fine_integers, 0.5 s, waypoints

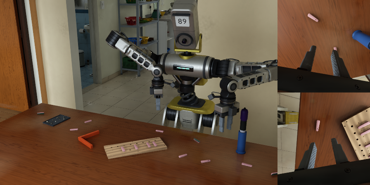R 241 -97 166, -1 0 -100, 90 44 -1, 35. L 404 309 185, 0 0 -100, -85 53 0, 36. Base. Camera 1764 563 829, -84 -43 -33, -45 89 -2
24088,-9676,16650,-16559,-26656,116,3549,40411,30882,18537,15212,-27470,73,3600,0,0,0

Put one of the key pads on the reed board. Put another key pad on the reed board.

21178,-8694,5239,-21658,-22702,49,3549,37649,40026,5766,21419,-23035,59,3600,-14,-5,1
